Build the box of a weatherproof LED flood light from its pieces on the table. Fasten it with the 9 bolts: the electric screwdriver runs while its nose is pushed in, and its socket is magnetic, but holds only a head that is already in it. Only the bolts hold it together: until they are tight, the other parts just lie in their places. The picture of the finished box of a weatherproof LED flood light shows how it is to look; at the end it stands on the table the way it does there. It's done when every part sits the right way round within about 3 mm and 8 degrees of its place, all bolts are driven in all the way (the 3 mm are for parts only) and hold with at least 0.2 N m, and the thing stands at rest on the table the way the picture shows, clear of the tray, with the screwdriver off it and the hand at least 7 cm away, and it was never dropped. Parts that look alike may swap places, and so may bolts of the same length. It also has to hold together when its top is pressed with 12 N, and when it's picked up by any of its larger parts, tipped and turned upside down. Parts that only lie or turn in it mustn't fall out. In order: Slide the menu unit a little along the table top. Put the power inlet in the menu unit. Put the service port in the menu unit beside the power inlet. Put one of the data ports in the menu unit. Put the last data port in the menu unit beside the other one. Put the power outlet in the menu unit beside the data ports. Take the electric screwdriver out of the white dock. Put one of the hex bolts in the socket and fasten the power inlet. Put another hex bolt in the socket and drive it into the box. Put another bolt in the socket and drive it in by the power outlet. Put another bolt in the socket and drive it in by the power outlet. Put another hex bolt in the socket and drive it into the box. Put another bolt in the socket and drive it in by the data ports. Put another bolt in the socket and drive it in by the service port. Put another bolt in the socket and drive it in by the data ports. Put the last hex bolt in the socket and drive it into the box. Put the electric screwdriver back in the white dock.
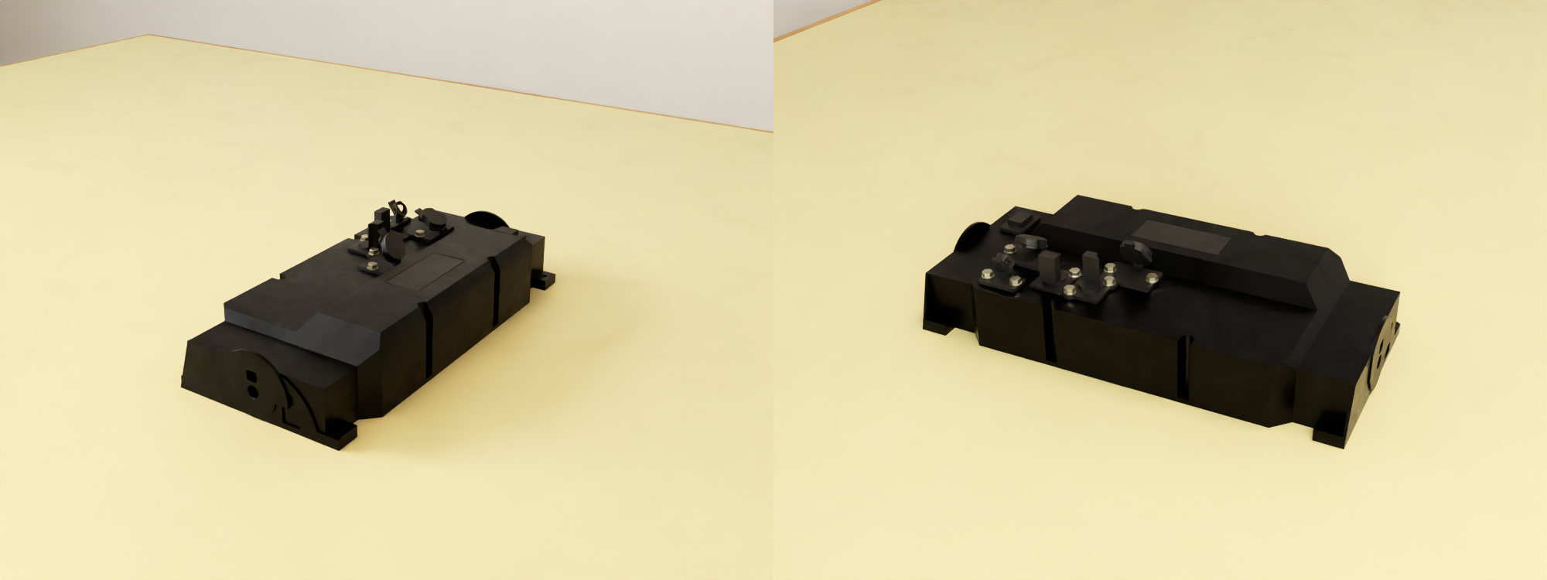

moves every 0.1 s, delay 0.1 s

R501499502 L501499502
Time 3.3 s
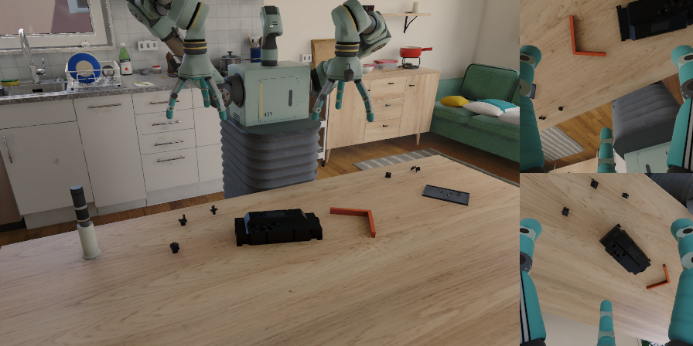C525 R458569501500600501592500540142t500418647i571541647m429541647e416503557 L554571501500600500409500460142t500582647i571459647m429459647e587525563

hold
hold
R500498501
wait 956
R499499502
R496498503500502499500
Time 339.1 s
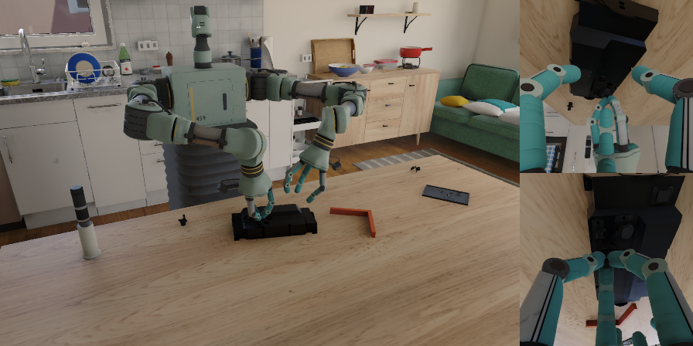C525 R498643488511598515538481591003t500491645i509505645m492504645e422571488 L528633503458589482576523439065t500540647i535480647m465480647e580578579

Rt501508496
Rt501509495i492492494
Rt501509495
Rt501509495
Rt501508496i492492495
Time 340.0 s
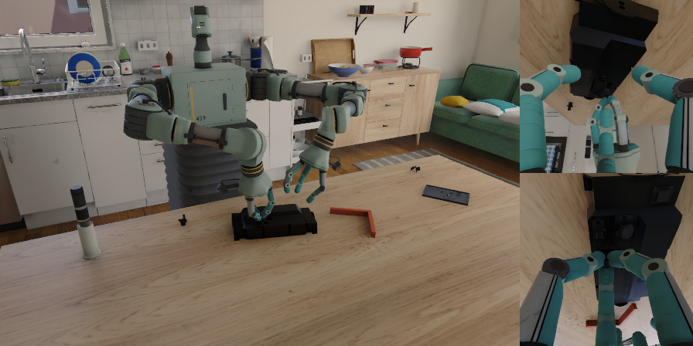C525 R498643488511598516538481591003t500490646i509505646m492504645e422571488 L528633503458589482576523439065t500540647i535480647m465480647e580578579

Rt501509496
Rt501508496
Rt501508495i492492494
Rt501508495
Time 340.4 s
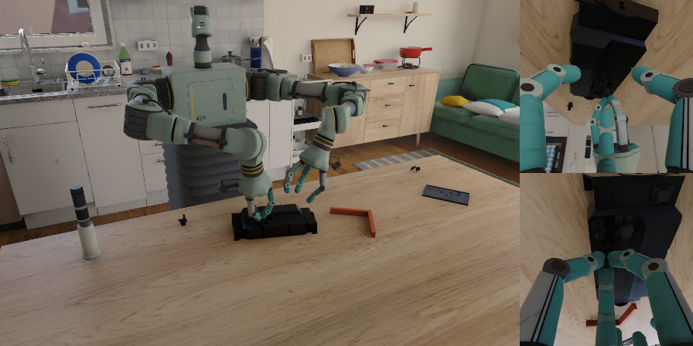C525 R498643488511598516538481591003t500491646i509505646m492504645e422571488 L528633503458589482576523439065t500540647i535480647m465480647e580578579

Rt501508495
Rt501508496
Rt501508496m505498497
Rt501508496
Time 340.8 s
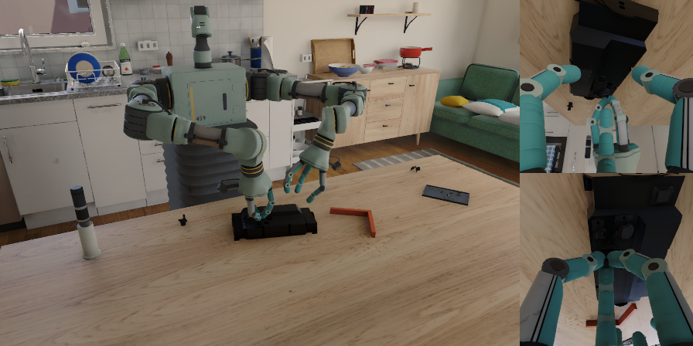C525 R498643488511598516538481591003t500490645i509505645m492504645e422571488 L528633503458589482576523439065t500540647i535480647m465480647e580578579

Rt501509495
Rt501509496
Rt501509496
Rt501508496m504497498
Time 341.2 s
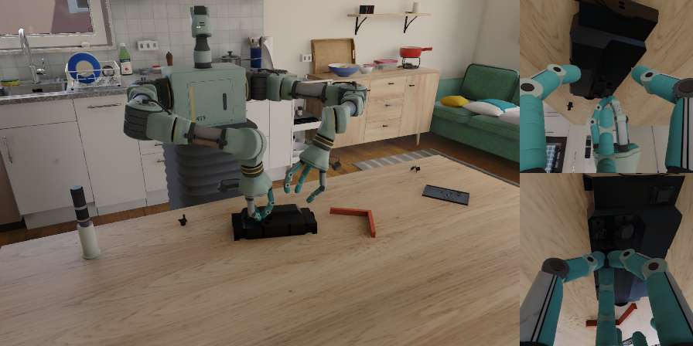C525 R498643488511598515538481591003t500490646i509505645m493504645e422571488 L528633503458589482576523439065t500540647i535480647m465480647e580578579

Rt501508496
Rt501508496
Rt501508495
Rt501508495
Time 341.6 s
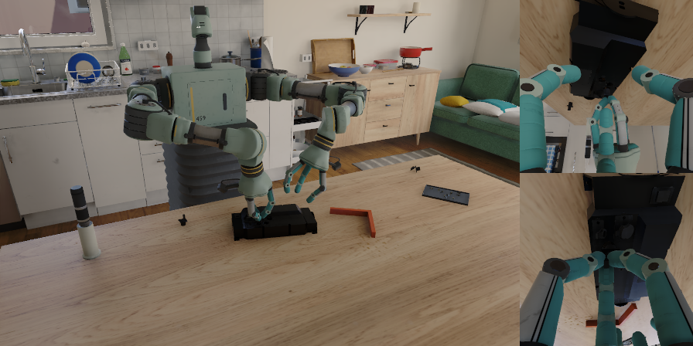C525 R498643488511598516538481591003t500491646i509505645m492504645e422571488 L528633503458589482576523439065t500540647i535480647m465480647e580578579

Rt501508495
Rt501508496
Rt501508496
Rt501508496
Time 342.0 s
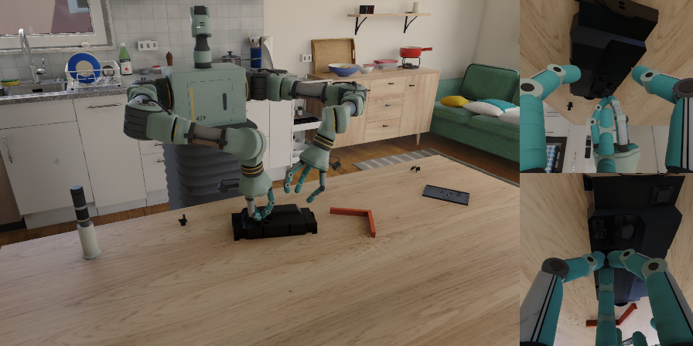C525 R498643488511598516538481591003t500490645i509505645m492504645e422571488 L528633503458589482576523439065t500540647i535480647m465480647e580578579

Rt501509496
Rt501509496
Rt501509495
Rt501508496
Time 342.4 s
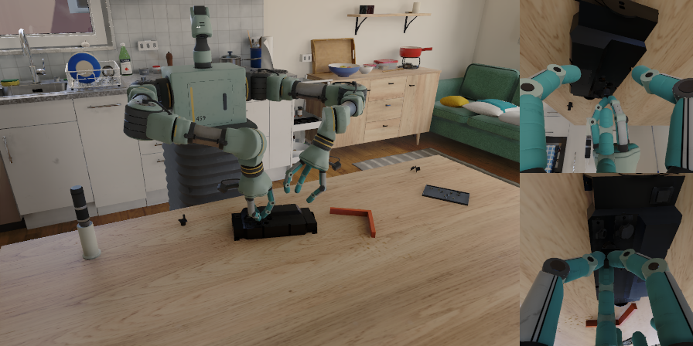C525 R498643488511598515538481591003t500490646i509505645m492504645e422571488 L528633503458589482576523439065t500540647i535480647m465480647e580578579

Rt501508496
Rt501508496
Rt501508496
Rt501508495
Rt501508496
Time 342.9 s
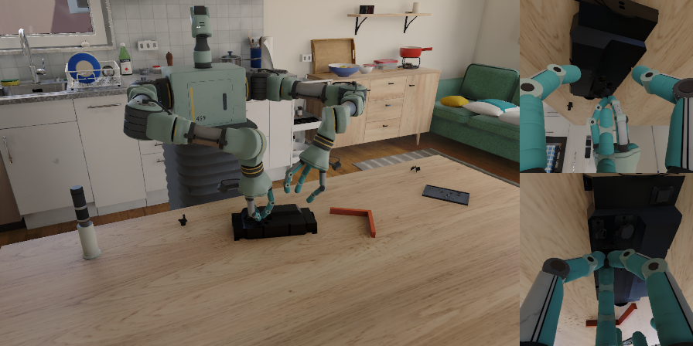C525 R498643488511598516538481591003t500490646i509505645m492504645e422571488 L528633503458589482576523439065t500540647i535480647m465480647e580578579

Rt501508496
Rt501508496
Rt501509495
Rt501509495
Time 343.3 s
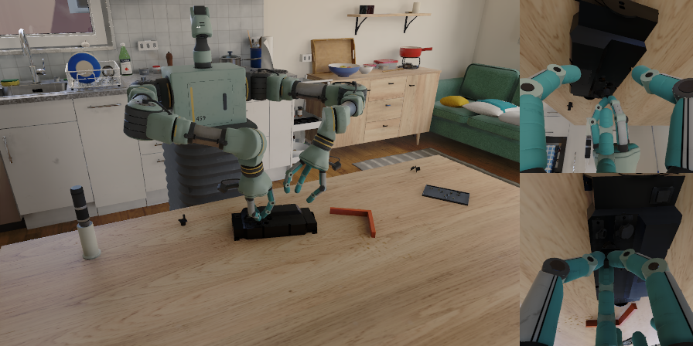C525 R498643488511598516538481591003t500490646i509505645m492504645e422571488 L528633503458589482576523439065t500540647i535480647m465480647e580578579

Rt501509495
Rt501508496
Rt501508496
Rt501508496
Rt501508496
Rt501508496
Rt501508496
Rt501508495
Rt501508495
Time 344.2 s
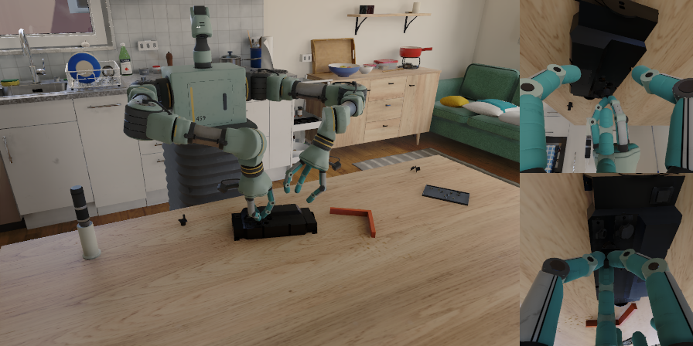C525 R498643488511598516538481591003t500490646i509505645m492504645e422571488 L528633503458589482576523439065t500540647i535480647m465480647e580578579

Rt501508496
Rt501508496
R498500501t501508496
R498501500t501509496
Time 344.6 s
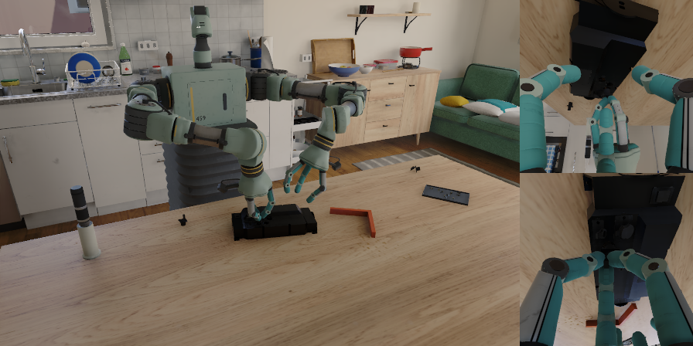C525 R498643488511598515538481591003t500490645i509504645m493504645e422571488 L528633503458589482576523439065t500540647i535480647m465480647e580578579

Rt501509496
R498501500t501509496
Rt501508496
R498500500t501508496
